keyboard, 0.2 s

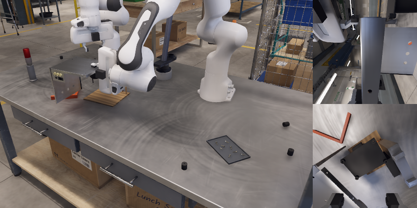R -300 385 1268, 0 100 0, 86 0 50, 60. L -270 422 1101, -90 -9 43, -8 100 3, 3. Camera 1408, 0 48 88, 100 0 0

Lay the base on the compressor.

L> d15 f3 w31 x3
